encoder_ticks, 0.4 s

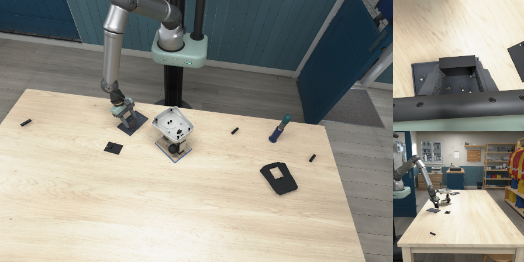R joints 27 51 0 105 51 32 48, 534 -141 828, 21 36 -91, 86 -51 0, 49. Torso joints 588. Base. Camera 1219 159 1788, -57 4 -82, -7 99 9
2353,2633,2053,3244,2631,2413,2598,49,588,0,0,2048

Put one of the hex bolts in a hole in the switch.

2263,2565,1973,3253,2563,2456,2723,40,588,0,0,2048
